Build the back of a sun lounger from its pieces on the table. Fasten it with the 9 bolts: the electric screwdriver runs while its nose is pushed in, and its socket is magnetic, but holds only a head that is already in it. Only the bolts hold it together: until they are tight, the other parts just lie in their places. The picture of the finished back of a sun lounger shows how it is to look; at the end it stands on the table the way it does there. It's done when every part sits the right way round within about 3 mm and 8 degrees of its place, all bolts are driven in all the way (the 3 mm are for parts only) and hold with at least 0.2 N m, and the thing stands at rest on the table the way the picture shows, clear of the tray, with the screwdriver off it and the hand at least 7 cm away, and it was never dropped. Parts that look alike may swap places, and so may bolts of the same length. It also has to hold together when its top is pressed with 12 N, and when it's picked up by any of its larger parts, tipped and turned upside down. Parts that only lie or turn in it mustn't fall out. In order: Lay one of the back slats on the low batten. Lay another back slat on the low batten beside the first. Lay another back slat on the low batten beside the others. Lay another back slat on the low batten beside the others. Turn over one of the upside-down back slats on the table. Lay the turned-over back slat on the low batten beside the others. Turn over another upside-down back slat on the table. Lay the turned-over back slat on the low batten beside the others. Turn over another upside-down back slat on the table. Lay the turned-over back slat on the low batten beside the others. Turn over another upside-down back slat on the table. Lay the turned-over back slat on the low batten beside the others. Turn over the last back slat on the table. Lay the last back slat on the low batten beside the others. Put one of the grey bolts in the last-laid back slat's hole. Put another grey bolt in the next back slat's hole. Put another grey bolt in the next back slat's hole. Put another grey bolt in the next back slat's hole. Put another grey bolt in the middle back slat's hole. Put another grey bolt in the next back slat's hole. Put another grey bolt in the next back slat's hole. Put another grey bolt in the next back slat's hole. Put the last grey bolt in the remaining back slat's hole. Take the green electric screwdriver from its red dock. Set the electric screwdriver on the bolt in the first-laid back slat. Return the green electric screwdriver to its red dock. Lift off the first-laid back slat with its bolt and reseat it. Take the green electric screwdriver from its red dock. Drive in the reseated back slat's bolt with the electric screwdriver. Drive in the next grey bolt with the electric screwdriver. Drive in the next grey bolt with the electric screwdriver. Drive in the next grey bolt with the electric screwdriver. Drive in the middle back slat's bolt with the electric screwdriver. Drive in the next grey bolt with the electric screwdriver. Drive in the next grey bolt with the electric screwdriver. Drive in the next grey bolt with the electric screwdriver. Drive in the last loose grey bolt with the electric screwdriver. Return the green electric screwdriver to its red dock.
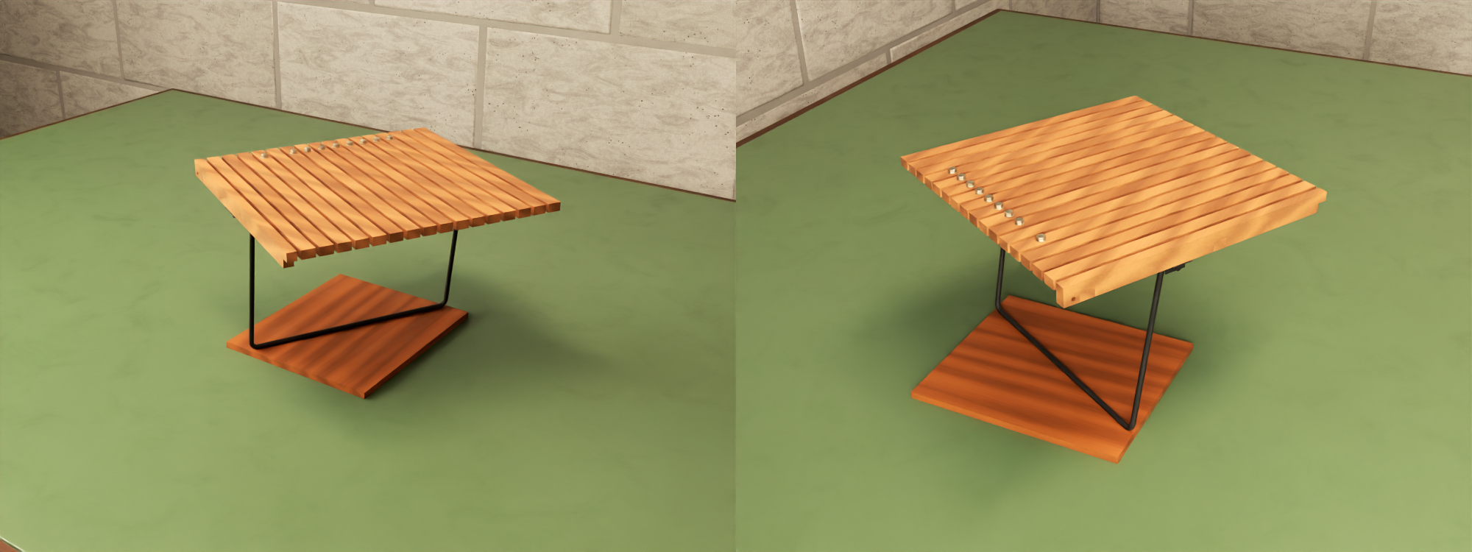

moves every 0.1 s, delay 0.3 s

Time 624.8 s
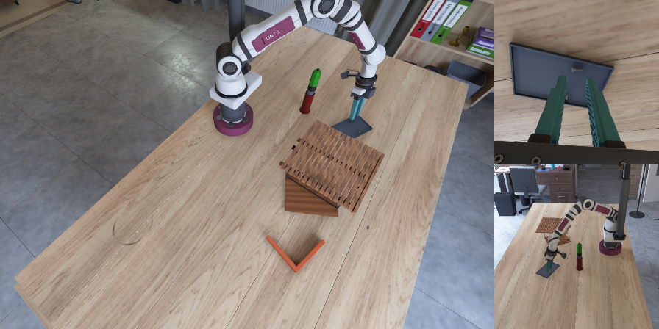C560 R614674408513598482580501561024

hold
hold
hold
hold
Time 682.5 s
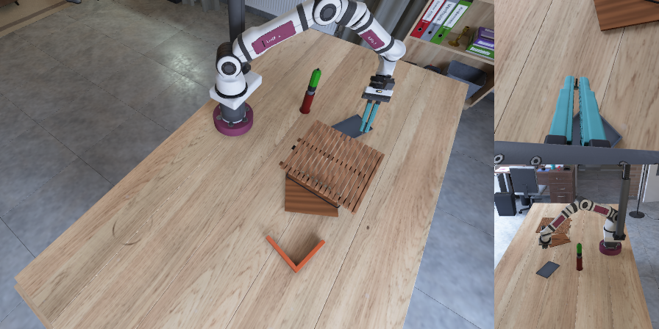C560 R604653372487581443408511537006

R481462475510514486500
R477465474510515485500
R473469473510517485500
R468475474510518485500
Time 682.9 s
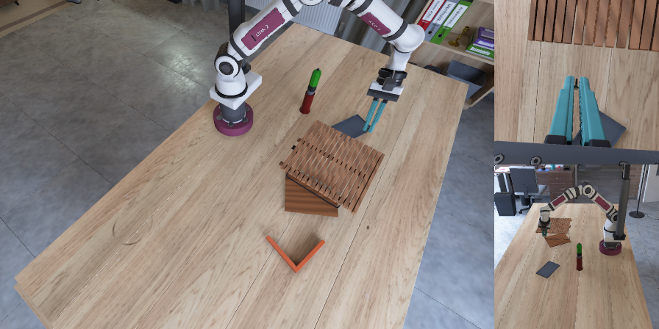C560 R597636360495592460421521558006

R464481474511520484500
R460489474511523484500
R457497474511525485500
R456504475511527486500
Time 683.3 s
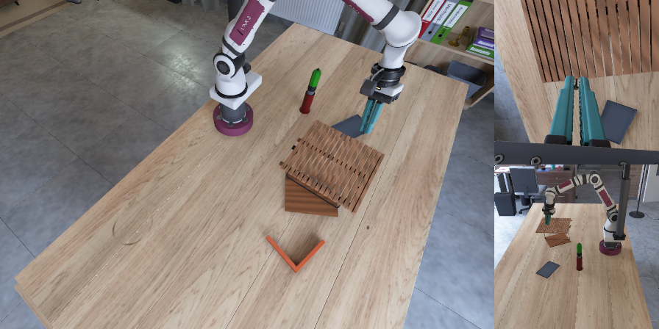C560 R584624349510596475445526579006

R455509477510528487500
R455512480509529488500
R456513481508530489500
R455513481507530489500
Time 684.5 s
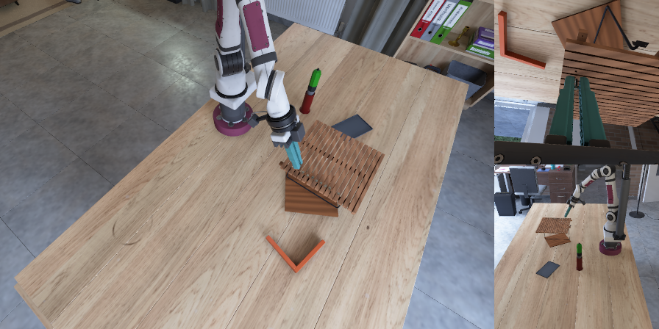C560 R536634326538589476552502586006

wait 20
R500501500
R500502500
R500503500
R500503499
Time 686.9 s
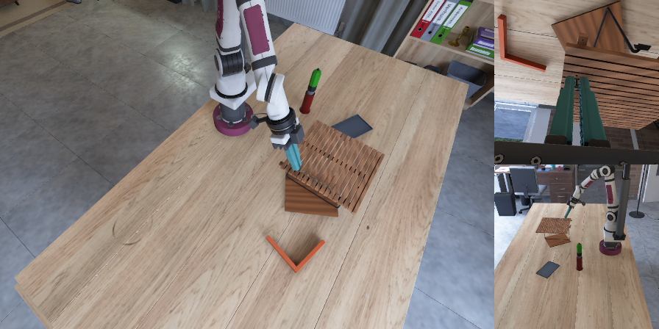C560 R536635326537590476552501585006

R500502499
R500502500
hold
hold
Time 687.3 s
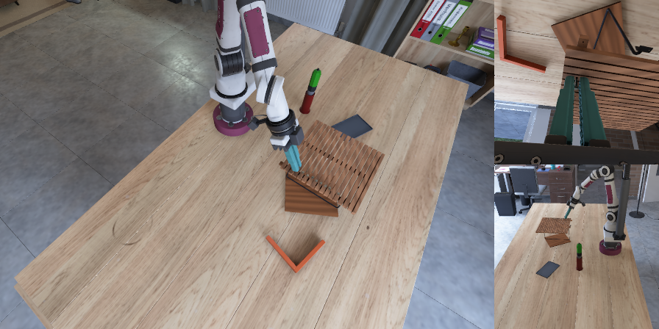C560 R536636326537590476552501585006

R500501500
R500502500
hold
R500501500
R500501500
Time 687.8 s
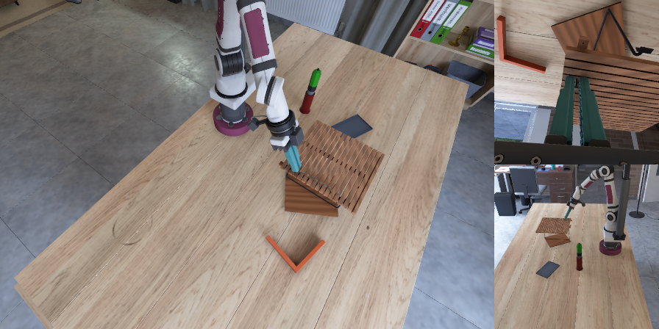C560 R536637326537590476552501585006

hold
hold
hold
hold
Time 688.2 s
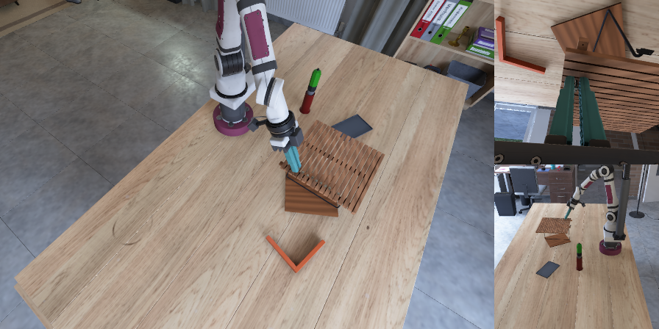C560 R536638326537590476552501585006

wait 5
R500500500500500500514
R500500500500500500507
hold
hold
hold
hold
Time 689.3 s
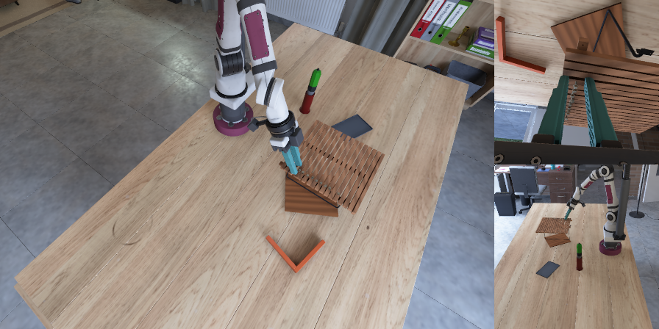C560 R536638326537590476552501585020

hold
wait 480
R502492504500498500500
R504482509500495501540
R515483521499487502540
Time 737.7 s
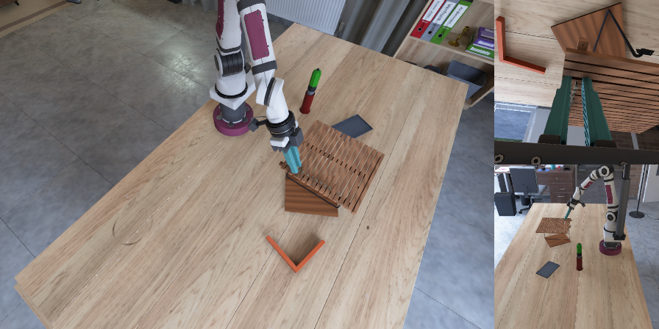C560 R536638326537590476552501585013

R528490534499478502540
R532494542499473502536
R531494545498471502500
R529495547498470502500
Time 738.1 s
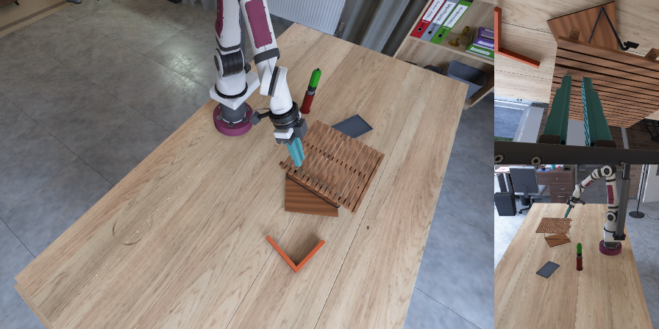C560 R539632331538590479543503590020

R527495549499469502500
R523495551499468502500
R519494551499469502500
R514494553499468501500
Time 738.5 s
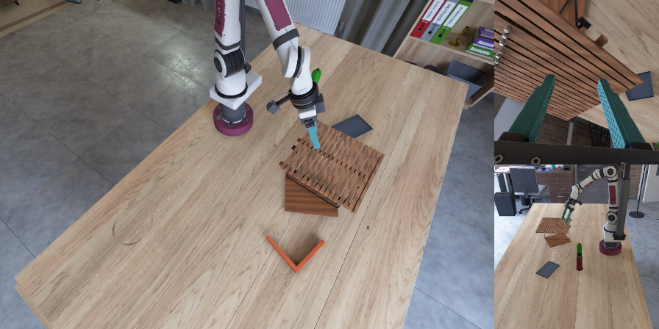C560 R553629350540591492503508600056

R510494555499466501500
R508496556499465502500
R507499557500464503500
R506503557500463504500
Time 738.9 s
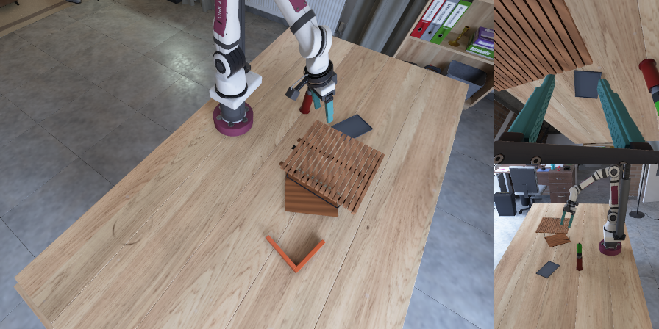C560 R561627372536593507457511590056

R506506557501463504500
R505508554501463505500
R504510548502465505500
R503509538502473505500
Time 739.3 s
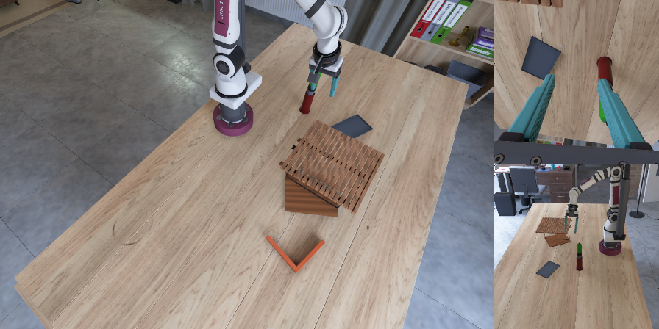C560 R564627397524595520417509555056

R502507527502482503500
R501504515502490501500
R500502505
hold
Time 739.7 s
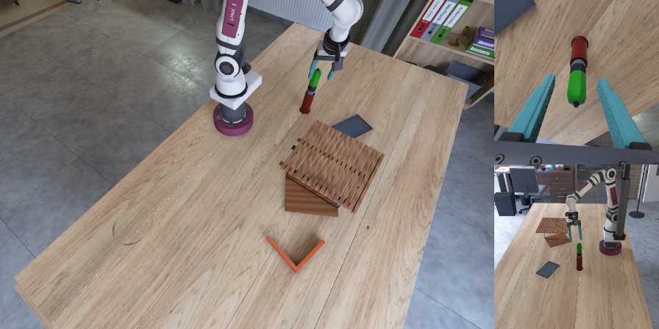C560 R566630417504596527400501508056

hold
R500500500500500500500
hold
hold
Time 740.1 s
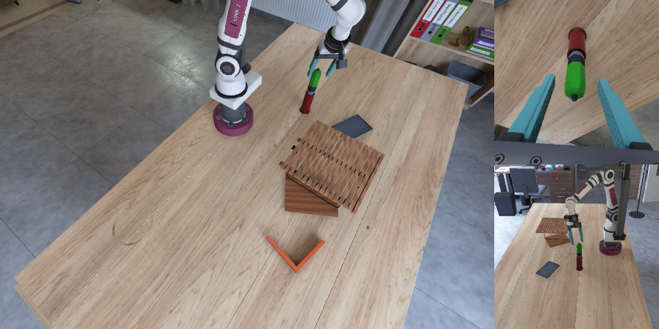C560 R566632421500596529400500500056

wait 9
R500504502
R500514505
R500523508
R500527510
R500528510
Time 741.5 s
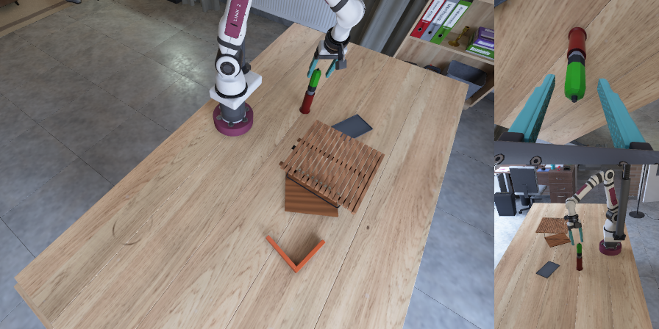C560 R566632421500596529400500500056

R500527509
R500523507
R500514504
R500508502
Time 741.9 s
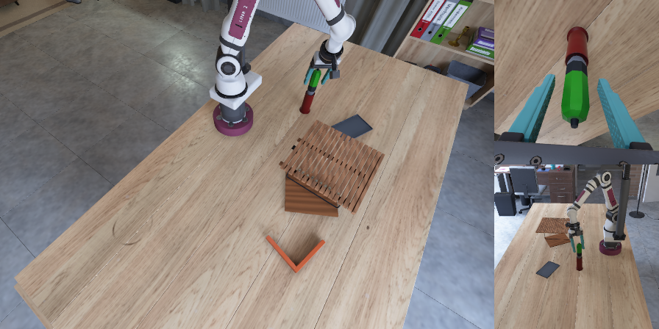C560 R566645426499596528400500499056

R500504501
R501502500
hold
R500500500
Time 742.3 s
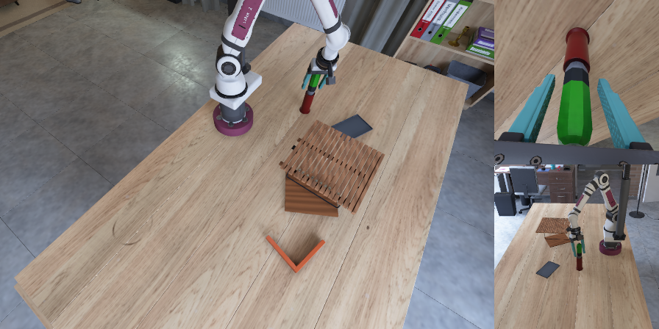C560 R566651427500596529400500500056

R500500501500500500460
R500500500500500500460
R500500500500500500460
hold
R500500500500500500460
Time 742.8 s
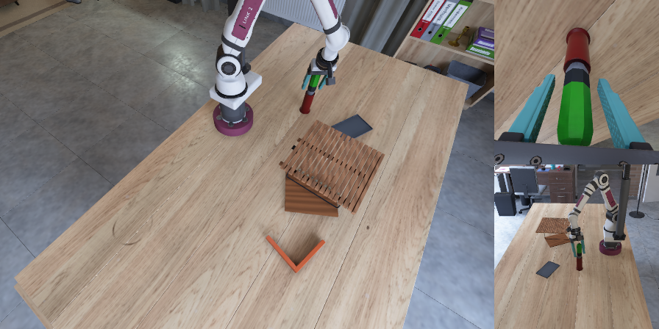C560 R566652427500596529400500500056

R500500500500500500490
R500500500500500500490
R500500500500500500490
hold
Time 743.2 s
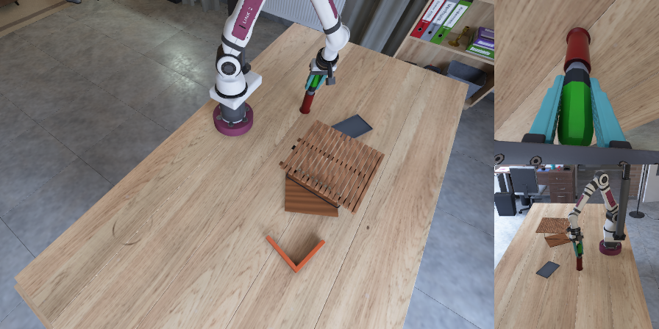C560 R566652427500596529400500500031

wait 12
R500499500
R500489500
R500476500
R500465500
R501459501
R502457500
R501457499
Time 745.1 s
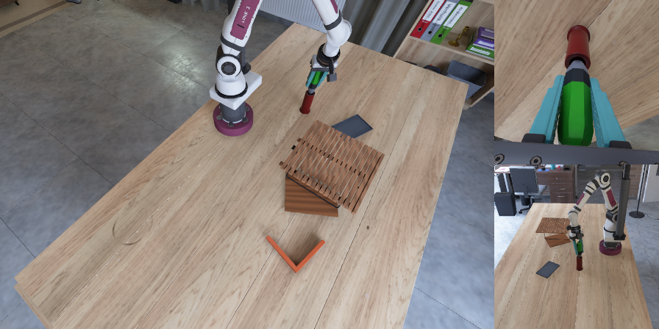C560 R566647427500596528400501500031

R501457496500502500500
R502457492500506500500
R502463477499516499500
R502473460498527498500
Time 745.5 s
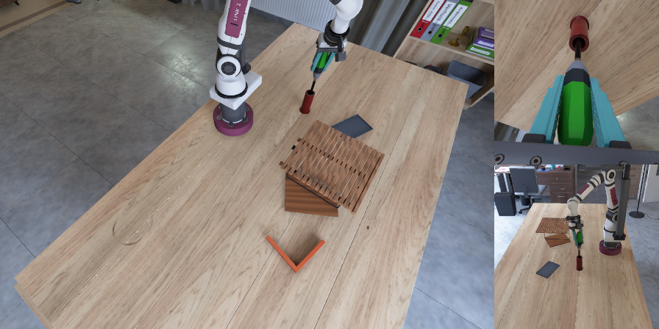C560 R566628427500596528400501500031

R500478452498533498500
R497479449497535498500
R495483448497535498500
R496486447498536499500
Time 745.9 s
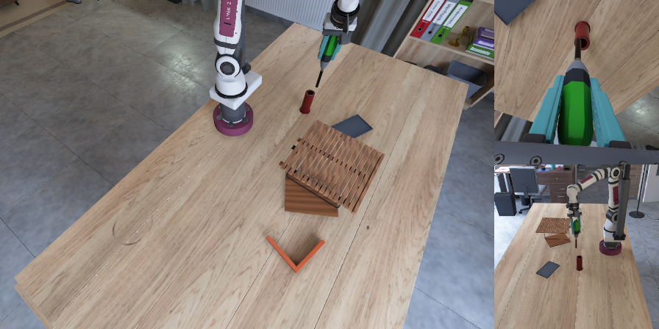C560 R567614420507596527402502517031

R497490446499536500500
R498493445499535501500
R496495446500534501500
R493496447500534501500
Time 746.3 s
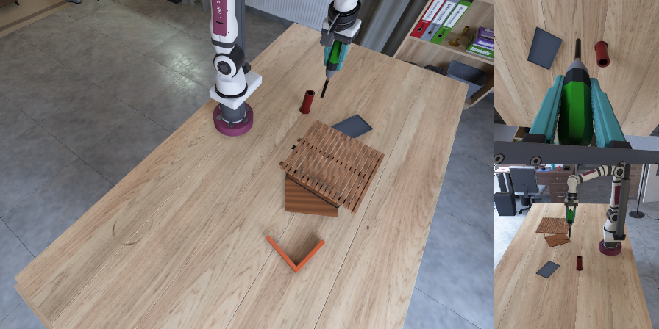C560 R565605395523596515428506569031

R489497447500533501500
R485497447500533500500
R480497448500533500500
R477497448500532500500
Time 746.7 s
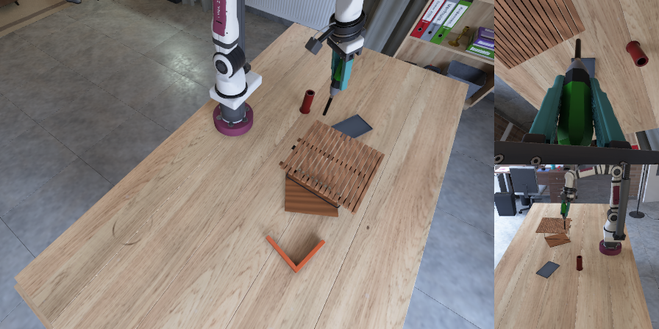C560 R563603371527596504472504596031

R475497450500531500500
R473497453500531499500
R471498456500531499500
R471500458500529499500
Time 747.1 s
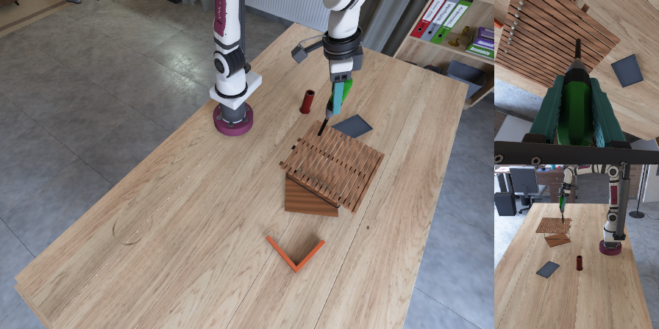C560 R555602348526596492520502598031

R478504468500522499500
R485510480499514500500
R492509490499507500500
R497504497
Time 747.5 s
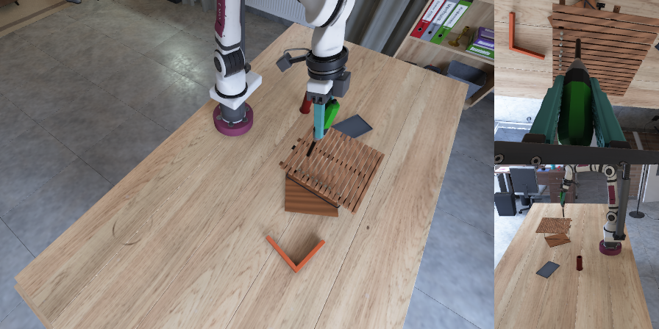C560 R543601329522596483561500579031

R499501500500501500500
hold
hold
hold
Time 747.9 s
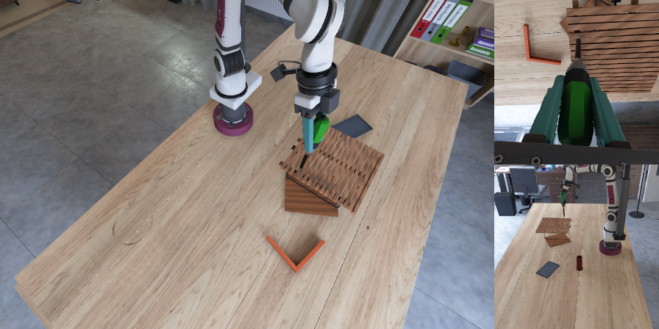C560 R539604324520596480571500571031

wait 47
R500501500
R500504500
R500505500
R500504500
R500503500
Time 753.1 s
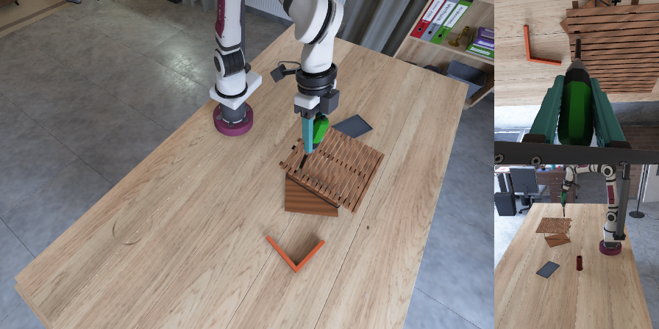C560 R539605324520596480571500570031

R500502499
R500501499
R500500500
R500500501
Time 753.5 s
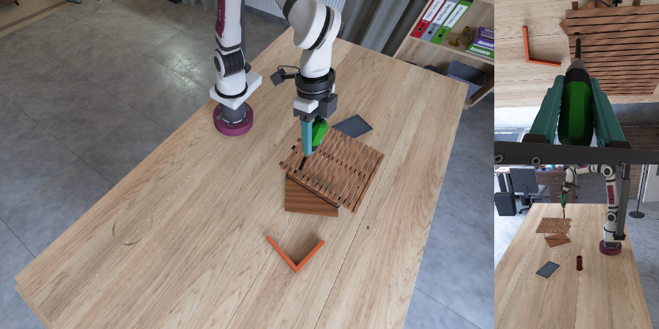C560 R539607324520596480571500570031

hold
hold
hold
hold
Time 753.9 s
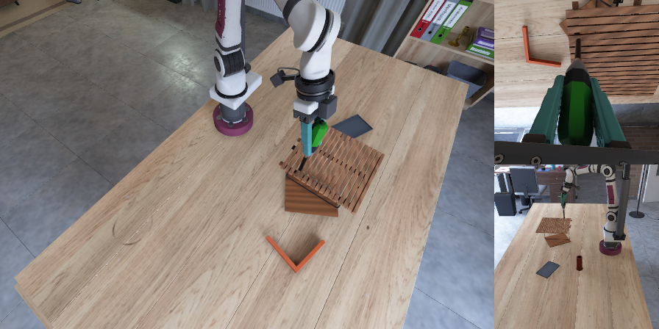C560 R539608324520596480571500570031

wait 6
R500500500
R500502500
hold
hold
hold
hold
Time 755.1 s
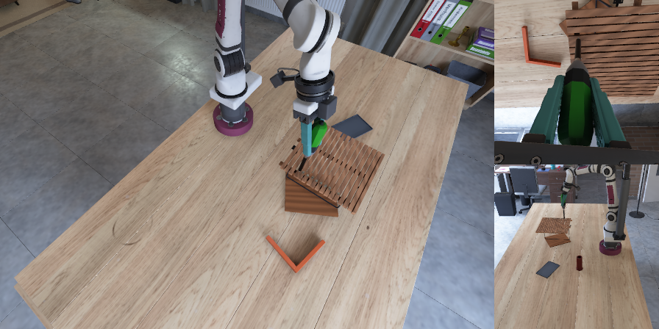C560 R539608324520596480571500570031

hold
hold
hold
hold
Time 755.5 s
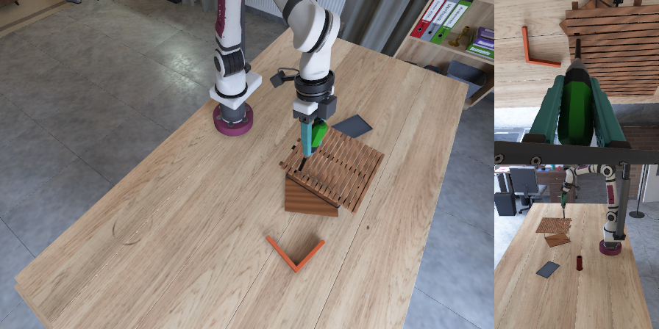C560 R539608324520596480571500570031

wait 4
R500500500
R500499500
R500497500
R500495499
R499491499
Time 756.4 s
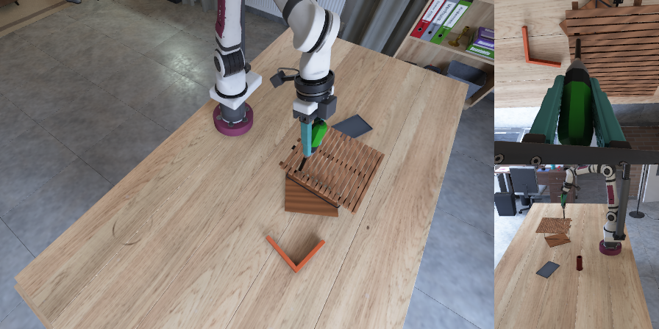C560 R539608324520596480571500570031

R499489499
hold
R500498500
hold
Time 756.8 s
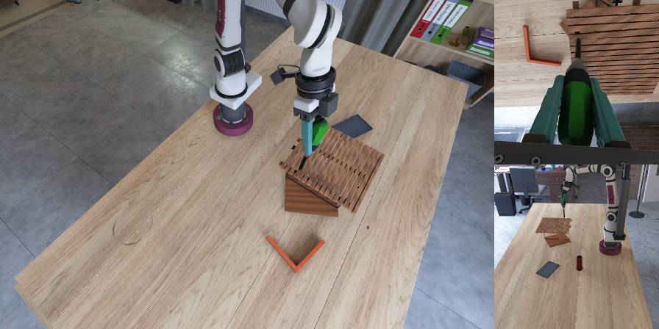C560 R539606323520596480571500570031

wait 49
R500501500
R501503500
R501505501
R500505501
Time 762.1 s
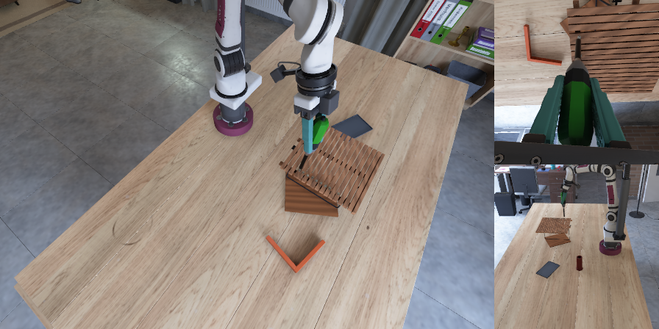C560 R539605323520596480571500570031

R500504500
R500502500
hold
hold
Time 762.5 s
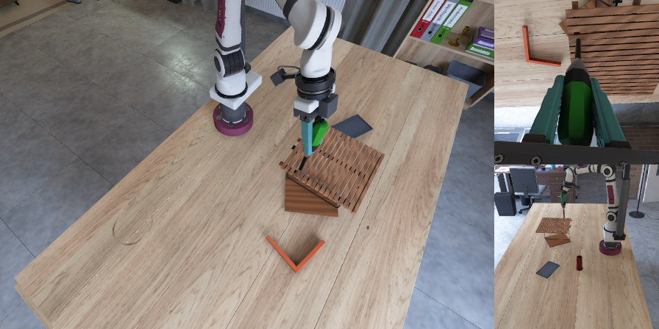C560 R539607324520596480571500570031

R500500500
hold
hold
hold
hold
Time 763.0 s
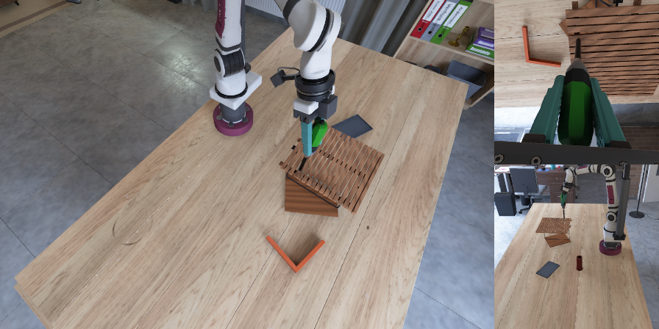C560 R539608323520596480571500570031

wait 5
R499501501
R499502501
R500502500
hold
hold
hold
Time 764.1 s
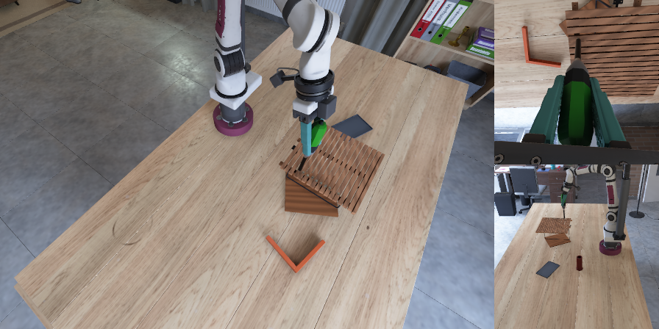C560 R539608324520596480571500570031

hold
hold
hold
hold
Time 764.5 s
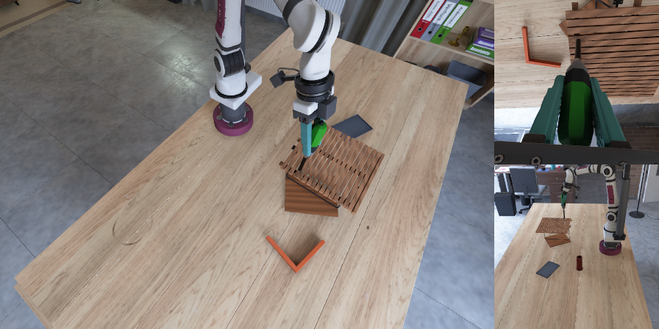C560 R539608324520596480571500570031

hold
hold
hold
hold
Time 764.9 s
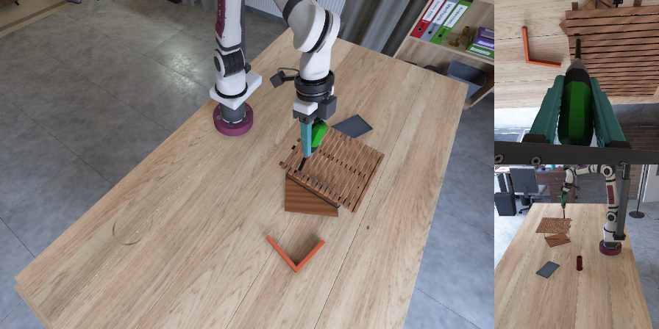C560 R539608324520596480571500570031

R500503500
hold
R501503500
R501503499
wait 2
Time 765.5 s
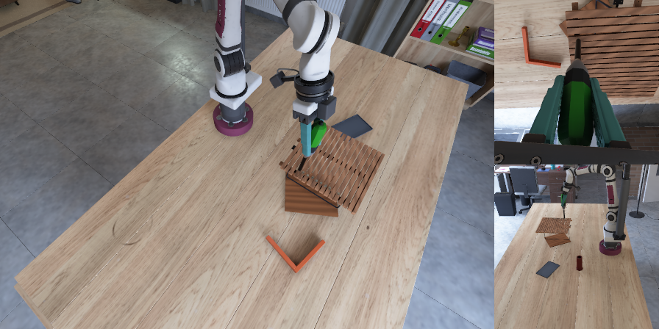C560 R539609324520596480571500570031

R500500500
R499499500
R498499501
R498500501
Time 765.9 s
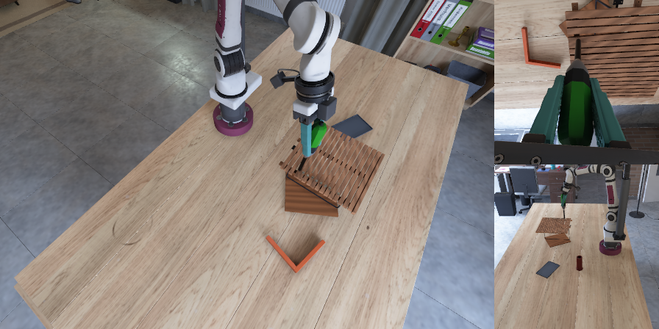C560 R539609324520596480571500570031

hold
R500501500
R500502500
R499503500
